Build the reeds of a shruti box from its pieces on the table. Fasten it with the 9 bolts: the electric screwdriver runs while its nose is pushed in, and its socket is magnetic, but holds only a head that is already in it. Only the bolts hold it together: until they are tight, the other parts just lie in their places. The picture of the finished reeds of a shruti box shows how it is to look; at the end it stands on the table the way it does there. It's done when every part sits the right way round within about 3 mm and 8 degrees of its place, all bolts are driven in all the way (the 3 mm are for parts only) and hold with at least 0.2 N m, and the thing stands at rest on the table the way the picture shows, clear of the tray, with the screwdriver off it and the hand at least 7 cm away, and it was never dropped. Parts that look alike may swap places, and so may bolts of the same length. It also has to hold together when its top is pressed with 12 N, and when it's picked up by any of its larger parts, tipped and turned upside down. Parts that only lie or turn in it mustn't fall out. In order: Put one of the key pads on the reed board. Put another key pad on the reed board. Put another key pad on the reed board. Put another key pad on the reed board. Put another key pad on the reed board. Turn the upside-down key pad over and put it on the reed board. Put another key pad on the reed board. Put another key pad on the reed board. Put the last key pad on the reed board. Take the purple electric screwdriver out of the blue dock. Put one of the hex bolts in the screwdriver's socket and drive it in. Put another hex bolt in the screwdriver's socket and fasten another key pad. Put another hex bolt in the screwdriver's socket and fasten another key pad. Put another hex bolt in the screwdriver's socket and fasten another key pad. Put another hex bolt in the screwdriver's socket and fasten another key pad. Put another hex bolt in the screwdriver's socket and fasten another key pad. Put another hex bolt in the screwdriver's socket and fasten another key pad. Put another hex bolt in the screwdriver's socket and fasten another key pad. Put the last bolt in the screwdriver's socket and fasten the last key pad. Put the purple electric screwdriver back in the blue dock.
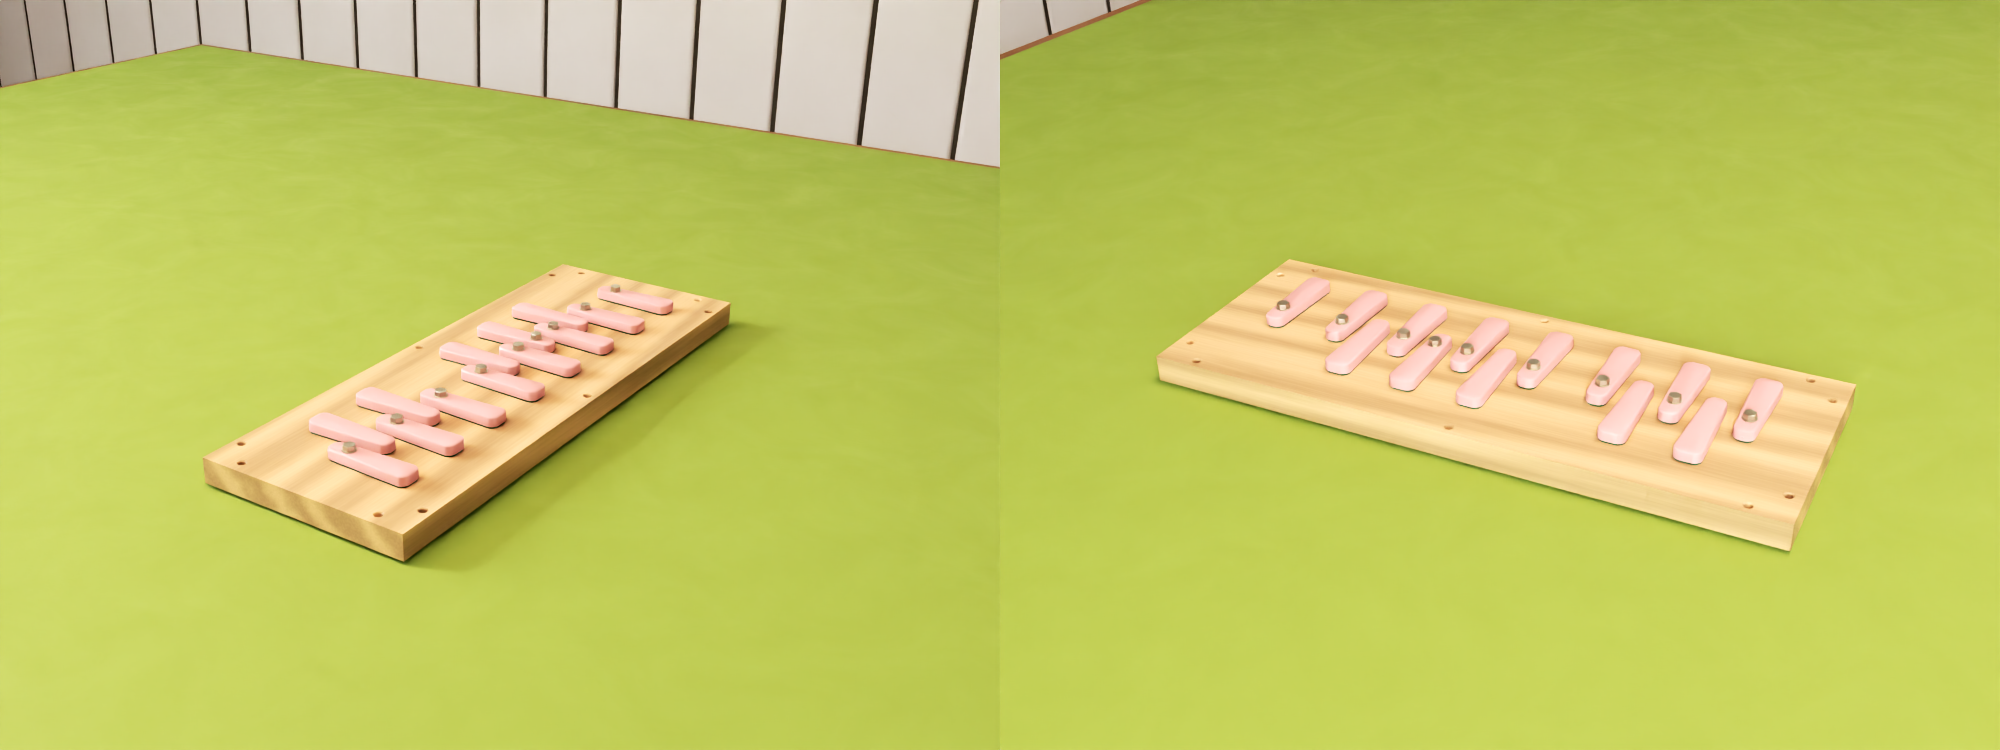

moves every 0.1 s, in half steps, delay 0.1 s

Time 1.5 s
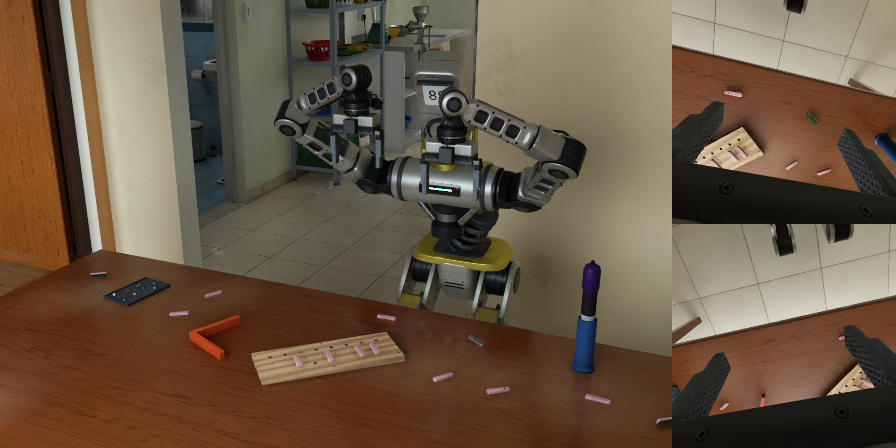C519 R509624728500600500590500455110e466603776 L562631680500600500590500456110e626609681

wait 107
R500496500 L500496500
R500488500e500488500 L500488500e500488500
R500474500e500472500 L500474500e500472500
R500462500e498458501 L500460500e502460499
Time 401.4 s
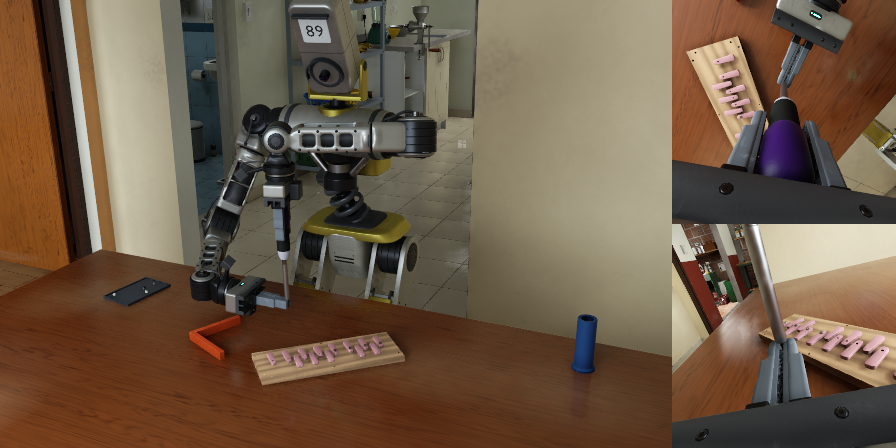C519 R468683649593506463463500407002e418667740 L467642649501600500520499598034e539588650

hold
hold
hold
hold
hold
hold
hold
L500502500
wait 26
R500498500499500498508
hold
hold
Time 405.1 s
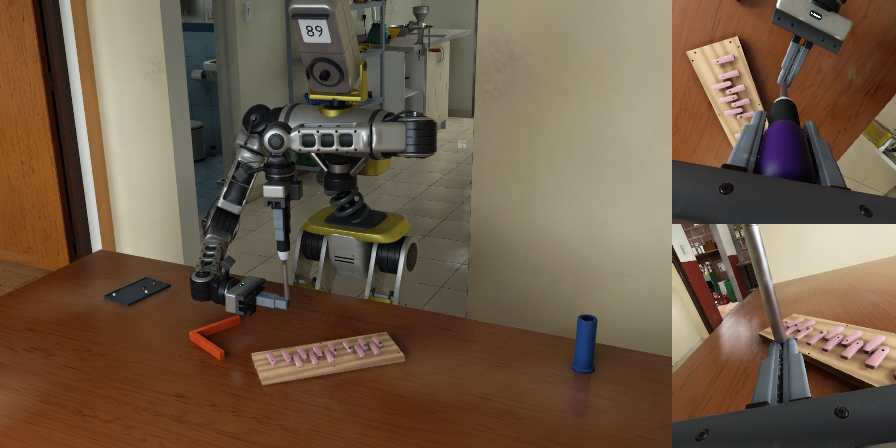C519 R468683649593505464463500407007e418667740 L467642649501600500520499598034e539588650

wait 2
L500498500
R498498501 L500494500
R490498503 L500490500
R477500508501500502500 L501490502
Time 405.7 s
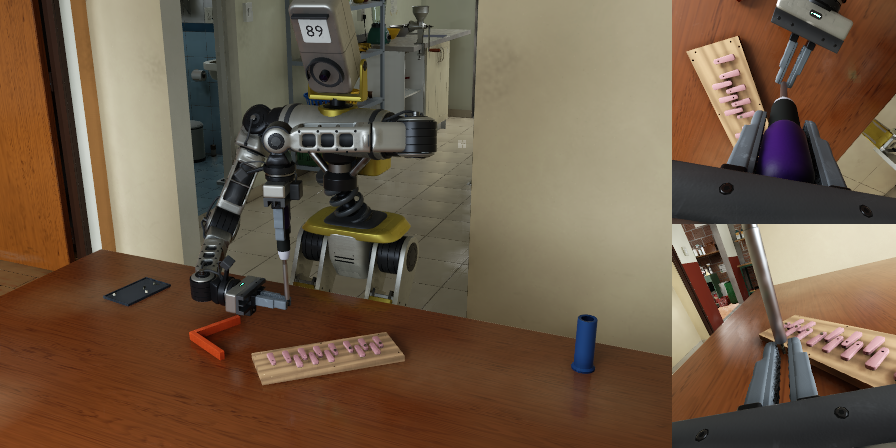C519 R467682649593505463463500407010e418667741 L467642649501600500520499598034e539588650

R461502519503500503500
R446502529510500508500 L503498495
R432504541524502514500 L509504481
R424508549535504522500 L522510465
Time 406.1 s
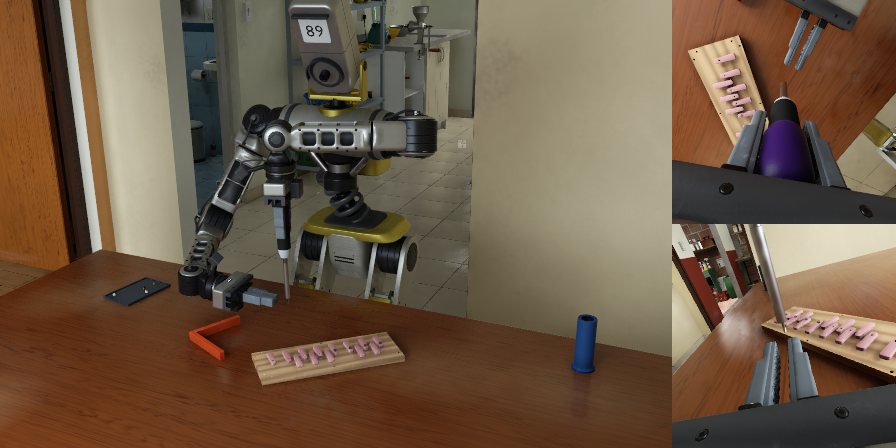C519 R458682654593511464463504407010e413666744 L467641649501600500520500598034e539588650

R419510555542508526500 L534518448
R417512560543510530500 L541524437
R413512563543512530500 L547528429e538512496
R413514563543512528500e442452547 L549526429
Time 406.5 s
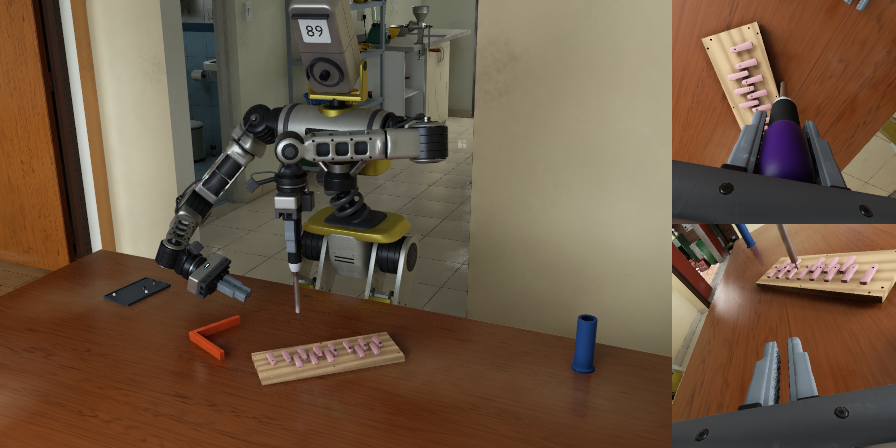C519 R441685666585540465454523414010e398659756 L475646637501600501520499598034e545591649

R413514561541514528500 L550524431
R413516561539516529500 L544522441
R413512563537518529500 L532514458
R414514564535520530500 L519508476
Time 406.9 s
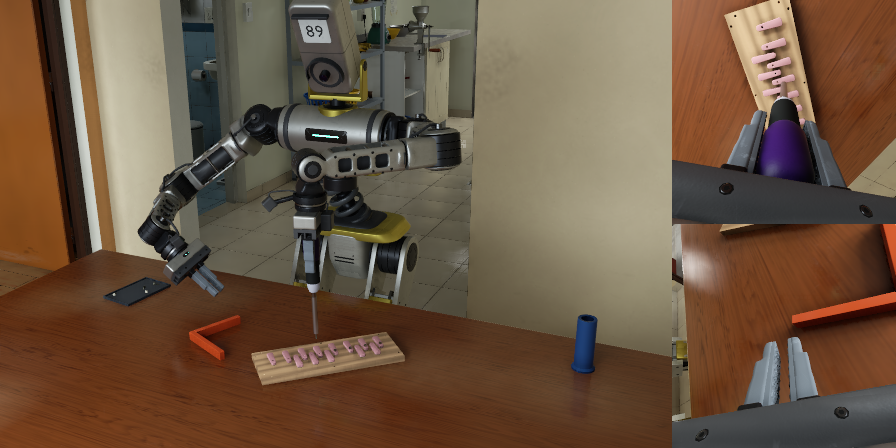C519 R422688679570566472439535429010e386649765 L485651623500600501520499598034e551595649

R412514565533522531500
R409514564531524529500 L501498498
R410516566529524530500
R414516566527524530500
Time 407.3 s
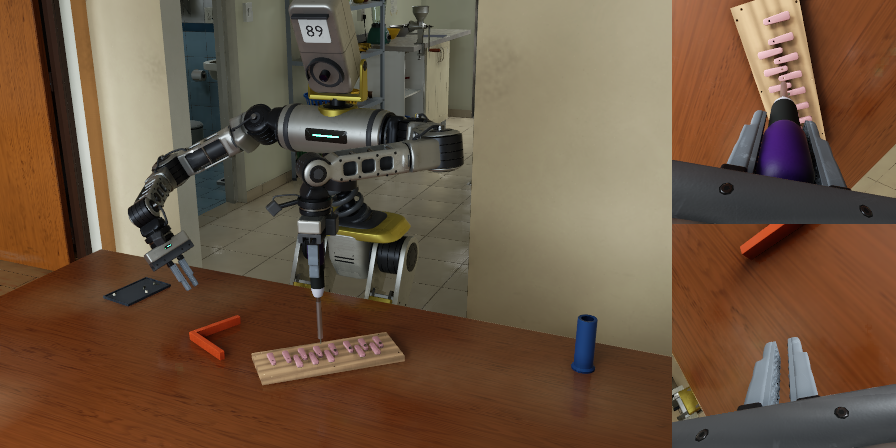C519 R403691693549585480421535450010e380638775 L486652621501600500520499598034e553595649

R416516566525524531500
R416516564523524531500
R416516564521524532500
R418516565518526530500
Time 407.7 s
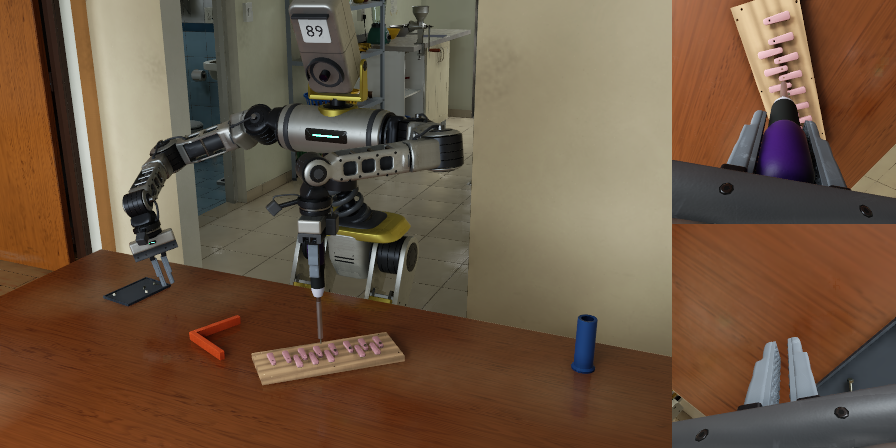C519 R385694707526596489407522471010e377630783 L486652621501600500520499598034e553595649

R422516564517526531500
R431514558515522527500
R449510541511516520500
R467508525506510513500
